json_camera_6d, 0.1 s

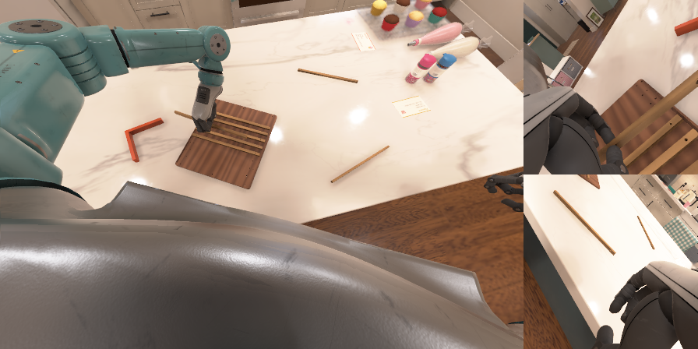R 621 59 465, 0 37 93, -58 -76 30, 10, tips 17 29 107, 17 65 108, 6 43 74. L -166 -156 566, 0 36 93, 33 -88 34, 0, tips 18 -35 106, 19 -54 108, 6 -44 69. Base. Head 15 69. Camera 548, 0 -36 -93
{"right": {"position": [0.621, 0.059, 0.465], "rotation": [-0.815, 0.538, -0.214, -0.579, -0.759, 0.297], "gripper": 0.010, "thumb": [0.017, 0.029, 0.107], "index": [0.017, 0.065, 0.108], "middle": [0.006, 0.043, 0.074]}, "left": {"position": [-0.166, -0.156, 0.566], "rotation": [-0.945, -0.305, 0.116, 0.326, -0.882, 0.339], "gripper": 0.000, "thumb": [0.018, -0.035, 0.106], "index": [0.019, -0.054, 0.108], "middle": [0.006, -0.044, 0.069]}, "base": [0.000, 0.000, 0.000], "head": [0.254, 1.200]}

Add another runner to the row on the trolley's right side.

{"right": {"position": [0.621, 0.059, 0.465], "rotation": [-0.815, 0.538, -0.214, -0.580, -0.759, 0.297], "gripper": 0.009, "thumb": [0.017, 0.030, 0.107], "index": [0.017, 0.065, 0.108], "middle": [0.006, 0.043, 0.074]}, "left": {"position": [-0.164, -0.149, 0.568], "rotation": [-0.945, -0.304, 0.119, 0.326, -0.884, 0.334], "gripper": 0.000, "thumb": [0.018, -0.037, 0.106], "index": [0.019, -0.053, 0.107], "middle": [0.006, -0.044, 0.068]}, "base": [0.000, 0.000, 0.000], "head": [0.254, 1.200]}
